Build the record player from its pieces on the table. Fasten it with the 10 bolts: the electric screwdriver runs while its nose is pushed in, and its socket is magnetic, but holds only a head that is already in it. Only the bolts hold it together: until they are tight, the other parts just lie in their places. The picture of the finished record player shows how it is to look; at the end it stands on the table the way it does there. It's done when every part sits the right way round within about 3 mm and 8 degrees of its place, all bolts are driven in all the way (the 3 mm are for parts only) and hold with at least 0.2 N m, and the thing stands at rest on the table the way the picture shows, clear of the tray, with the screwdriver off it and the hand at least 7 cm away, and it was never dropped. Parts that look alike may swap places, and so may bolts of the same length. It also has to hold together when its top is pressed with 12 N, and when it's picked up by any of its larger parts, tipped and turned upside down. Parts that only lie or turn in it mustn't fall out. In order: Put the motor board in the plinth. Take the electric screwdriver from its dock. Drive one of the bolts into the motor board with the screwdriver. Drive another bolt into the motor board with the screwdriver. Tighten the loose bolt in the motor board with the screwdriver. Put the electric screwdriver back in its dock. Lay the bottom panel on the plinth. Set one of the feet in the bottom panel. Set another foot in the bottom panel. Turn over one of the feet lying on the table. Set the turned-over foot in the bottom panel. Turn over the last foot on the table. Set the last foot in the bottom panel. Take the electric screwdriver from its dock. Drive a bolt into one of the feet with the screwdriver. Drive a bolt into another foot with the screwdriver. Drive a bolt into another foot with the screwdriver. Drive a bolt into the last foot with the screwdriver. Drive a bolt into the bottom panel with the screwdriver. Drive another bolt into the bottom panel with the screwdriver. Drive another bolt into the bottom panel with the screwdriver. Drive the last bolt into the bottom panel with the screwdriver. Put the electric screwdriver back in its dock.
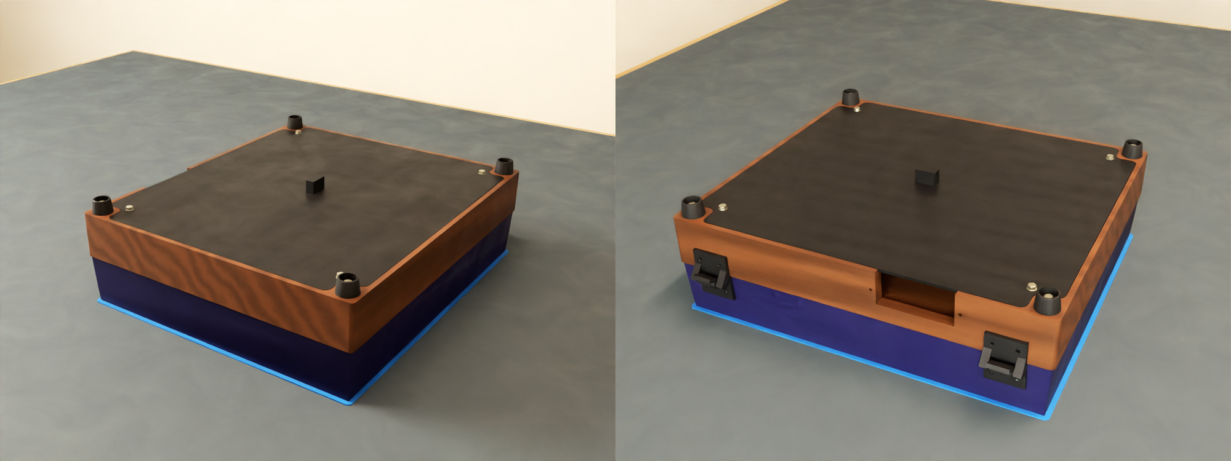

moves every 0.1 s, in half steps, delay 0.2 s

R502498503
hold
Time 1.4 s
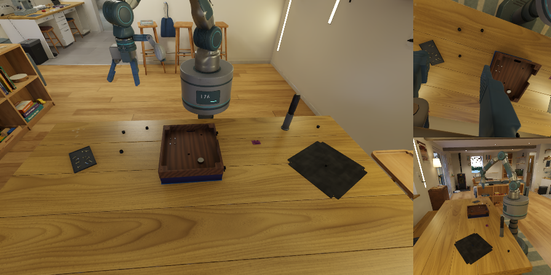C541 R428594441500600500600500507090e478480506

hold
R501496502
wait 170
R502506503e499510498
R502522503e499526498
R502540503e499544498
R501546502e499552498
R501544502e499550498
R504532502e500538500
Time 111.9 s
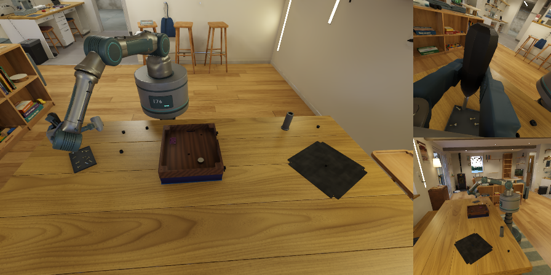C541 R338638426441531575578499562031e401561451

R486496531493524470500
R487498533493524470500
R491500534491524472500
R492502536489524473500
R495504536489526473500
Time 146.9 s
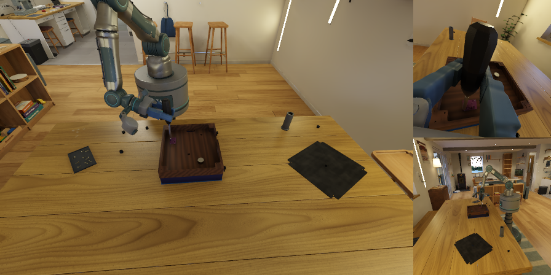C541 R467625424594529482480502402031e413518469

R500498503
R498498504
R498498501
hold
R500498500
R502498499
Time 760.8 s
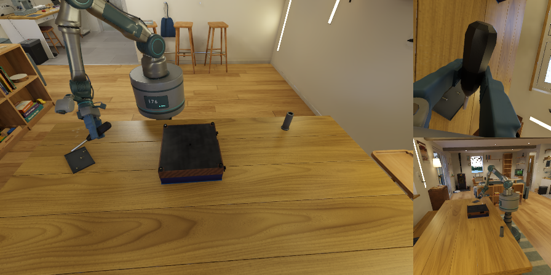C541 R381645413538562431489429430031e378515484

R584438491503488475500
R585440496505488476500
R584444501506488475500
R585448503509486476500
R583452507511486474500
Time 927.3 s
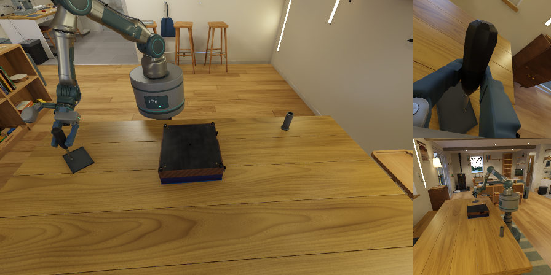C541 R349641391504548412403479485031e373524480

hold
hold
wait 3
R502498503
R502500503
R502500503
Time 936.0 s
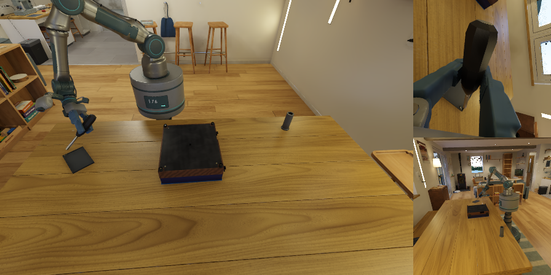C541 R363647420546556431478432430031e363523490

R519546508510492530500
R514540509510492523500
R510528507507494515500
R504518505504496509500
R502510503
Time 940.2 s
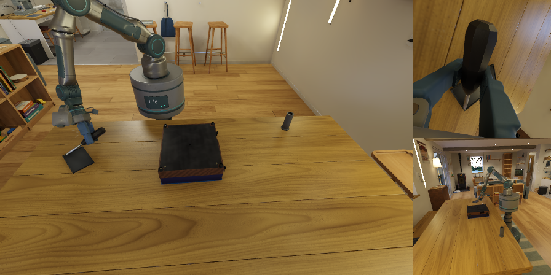C541 R364663420531583454514448416031e371524482

R499506508533484517500
R499504508533482517500
R497504510533482517500
R496504508533482517500
R497504510533482517500
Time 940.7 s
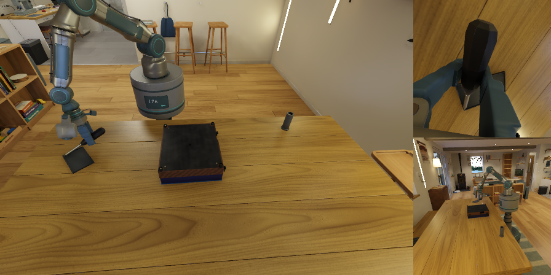C541 R364665422520597488535481408031e381524474

R497504510533482517500
R497502510533482517500
R497502510532482516500
R496500511532482516500
R496500511533482517500
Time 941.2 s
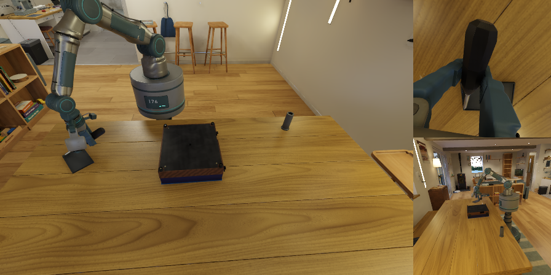C541 R363667424505599516547512413031e386529467

R496500511533482517500
R496500511533482517500
R494500512535482516500
R494498512535482516500
R496498511535482516500
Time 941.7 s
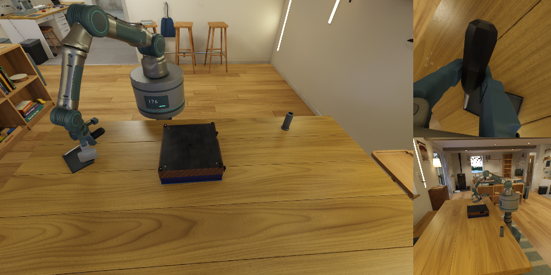C541 R362668426484588545555546430031e394542457

R494496509531484514500
R495498506519490508500
R498498504
hold
R500496503
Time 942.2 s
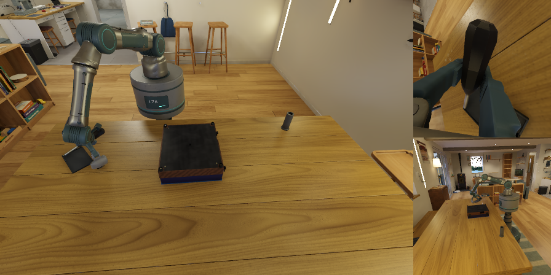C541 R360668428468572561555567450031e399551452

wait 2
R498494501
R496492501
hold
R498494501
R502492503
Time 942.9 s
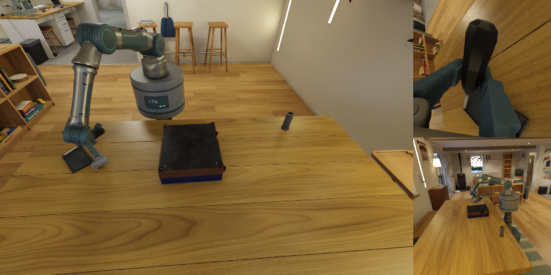C541 R360667428468573561556566450031e398551452

R505490504
R506488505
R508488507
R507486510
R507486512
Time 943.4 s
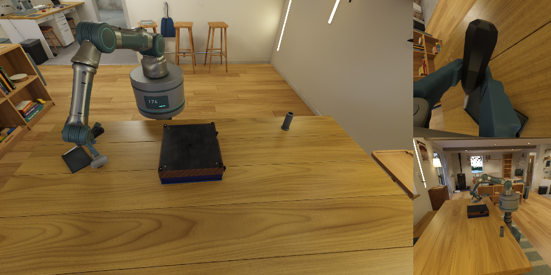C541 R361666428468573561556566450031e399549452

R504486515
R503490513
hold
hold
hold
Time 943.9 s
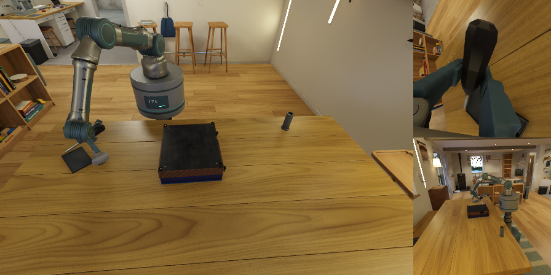C541 R361664431468573561556566450031e399546453

R501494502
hold
hold
hold
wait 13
R504492502
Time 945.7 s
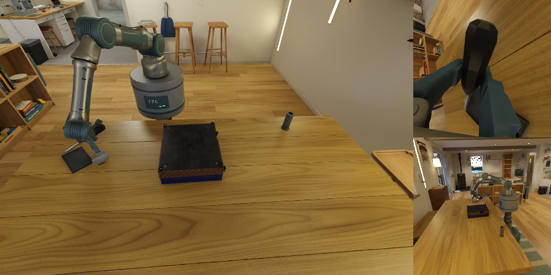C541 R361664431468573561556566450031e399546453

R508484501
R520472503500502497500
R538458504500504490500
R556446505499508486500
R578438506500510480500
R594434504502514476500
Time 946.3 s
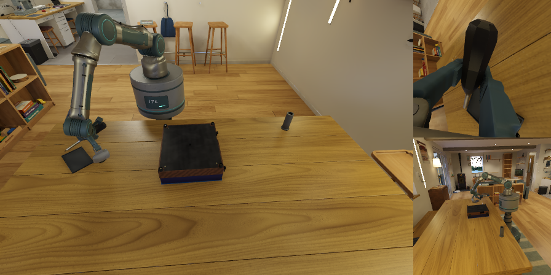C541 R365660431471574561557564449031e401542455

R601432503501514474500
R601432503501516474500
R602436505502516473500
R602440505502516473500
R599444505501516472500
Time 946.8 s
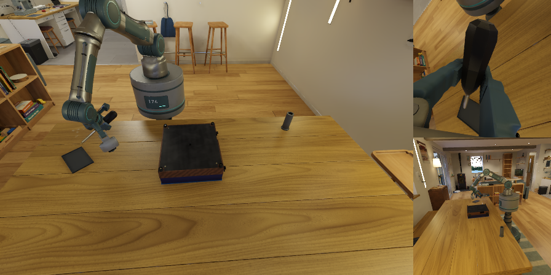C541 R387644432492578563563552443031e407529460

R598446506499518473500
R596448504501518474500
R598450503501518474500
R598450503501518474500
R598450503501518474500
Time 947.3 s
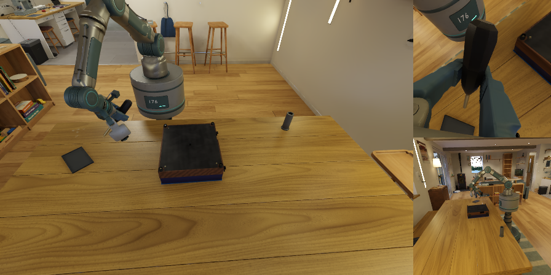C541 R415630433521576562564536433031e413519466

R596454504501518474500
R596458507502518476500
R593460507500518477500
R593462507500520477500
R594466508500520477500
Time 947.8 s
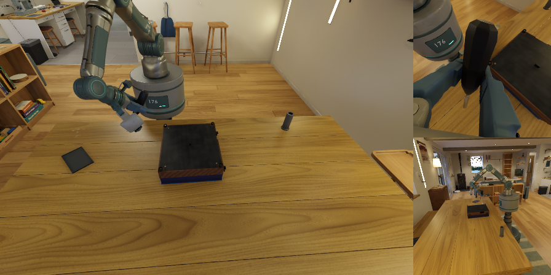C541 R439619433546569557560523423031e417513470

R594468508500520477500
R592472508500520477500
R592476508501522479500
R593482509500522480500
R596482510500522480500
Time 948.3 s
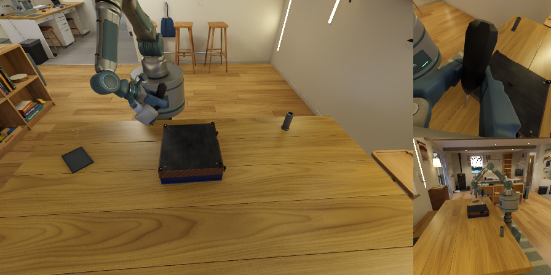C541 R463612435567558547549512414031e422509474

R594482508501522482500
R592484508501522482500
R590490509499522483500
R590494512501524484500
R589496515501524484500
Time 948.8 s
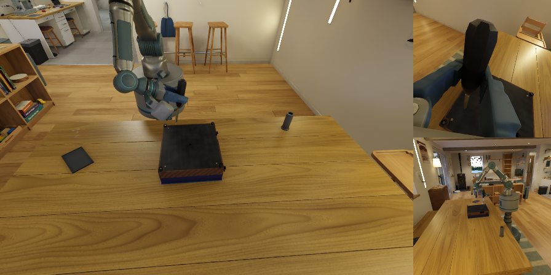C541 R484609437582547534535506407031e428507477

R589498515501524484500
R587502514502522486500
R581510514501520489500
R567516512500518490500
R547518509500514493500
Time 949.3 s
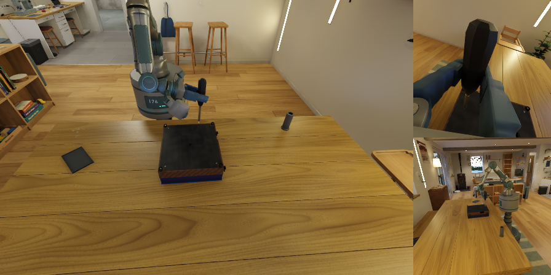C541 R510609440593534515515503401031e440507479

R526514505502508496500
R510508503502504499500
R501502502
hold
hold
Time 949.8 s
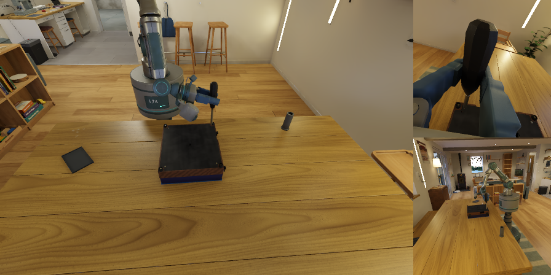C541 R519614441595530507506503400031e445509477

hold
hold
hold
hold
hold
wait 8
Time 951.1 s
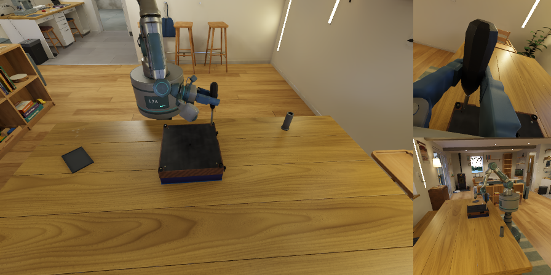C541 R519614441595530507506503400031e445509477

hold
hold
hold
hold
hold
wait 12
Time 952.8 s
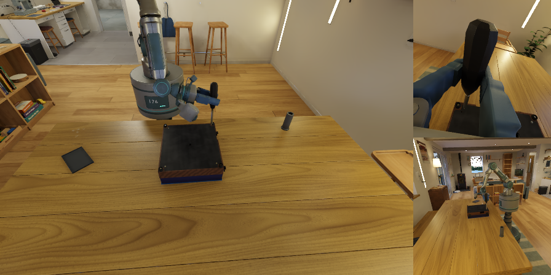C541 R519614441595530507506503400031e445509477

hold
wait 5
R497498502
R494500505
R489502509499500498500
R487504510
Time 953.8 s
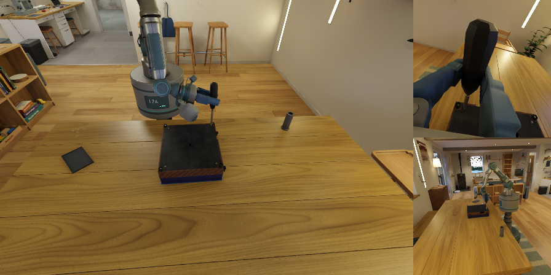C541 R519614441595530507506503400031e445509477

R490506507
R494504505
R495502504
hold
hold
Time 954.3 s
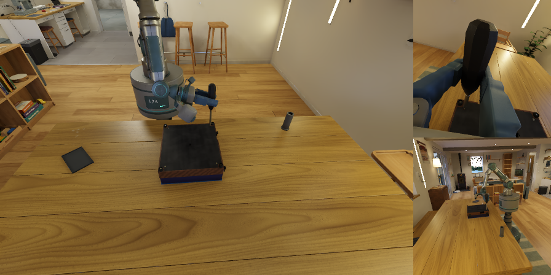C541 R517616442595530507506502400031e444510476

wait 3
R498496501
hold
R501498502
R500500503
R498502501
hold
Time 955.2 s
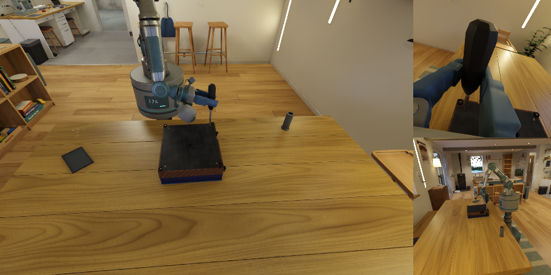C541 R517617442595530507506502400031e445511475

R498500501
hold
R498500504
R497500502
R498496501
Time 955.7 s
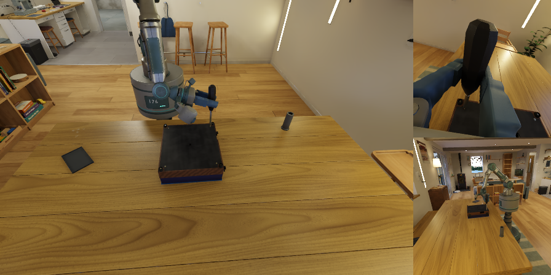C541 R517617442595530507506502400031e445511475

R498496501
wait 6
R498498504
R498500504
R498496501
hold
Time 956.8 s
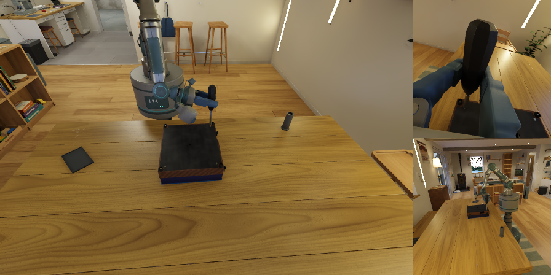C541 R517617442595530507506502400031e445511475

hold
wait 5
R498496504
R496498505
hold
R497498502
